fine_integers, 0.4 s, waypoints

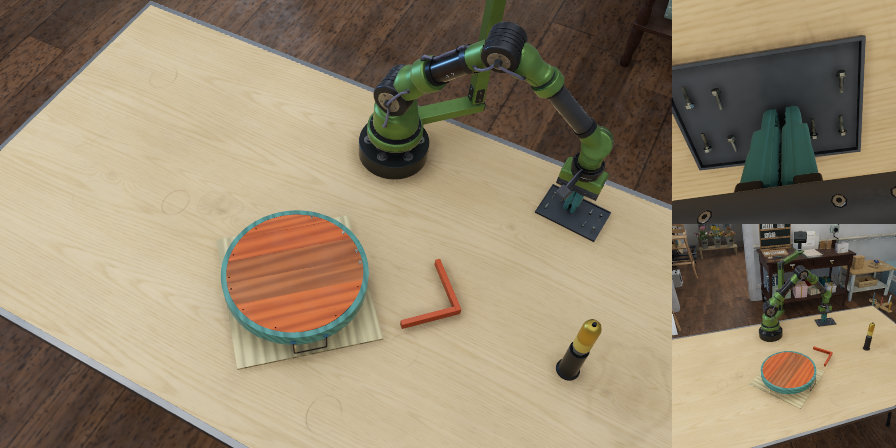R 275 342 16, 0 0 -100, -75 -67 0, 6. Camera 1132 -463 1468, -54 15 -83, 28 96 -1
27478,34249,1558,28657,-12844,26,605

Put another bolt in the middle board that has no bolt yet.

27642,33563,2990,28578,-12883,152,5
